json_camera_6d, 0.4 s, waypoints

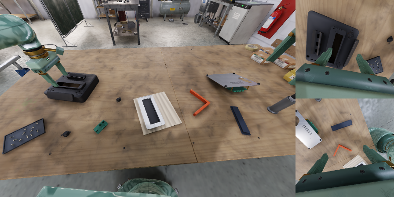R 402 -91 290, 0 63 78, -24 75 -61, 110. L -450 -103 504, 0 63 78, -2 78 -63, 77. Base. Head 4 51. Camera 470, 0 -63 -78
{"right": {"position": [0.402, -0.091, 0.290], "rotation": [0.971, 0.186, -0.147, -0.237, 0.755, -0.612], "gripper": 0.110}, "left": {"position": [-0.450, -0.103, 0.504], "rotation": [1.000, 0.013, -0.009, -0.016, 0.777, -0.629], "gripper": 0.077}, "base": [0.000, 0.000, 0.000], "head": [0.065, 0.889]}

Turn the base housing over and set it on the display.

{"right": {"position": [0.402, -0.091, 0.290], "rotation": [0.972, 0.184, -0.147, -0.235, 0.759, -0.607], "gripper": 0.110}, "left": {"position": [-0.449, -0.103, 0.504], "rotation": [1.000, 0.015, -0.014, -0.021, 0.780, -0.625], "gripper": 0.077}, "base": [-0.011, 0.067, -0.109], "head": [0.065, 0.889]}
